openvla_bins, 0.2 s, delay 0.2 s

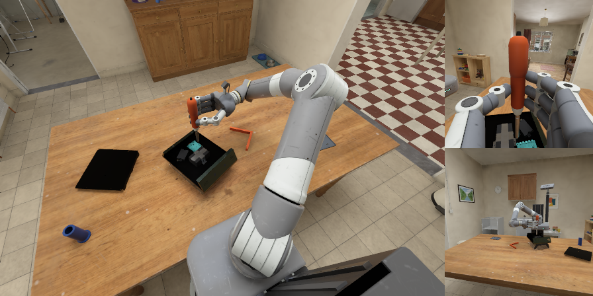R -99 -117 714, -78 50 -38, -63 -62 48, 23, tips 0 -26 175, 30 19 178, 0 20 178, -30 21 178. Base. Camera 775, 0 -62 -79

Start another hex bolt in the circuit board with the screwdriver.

125 139 141 128 127 127 13 128 128 128 128 128 128 128 128 128 128 128 128 128 128 128
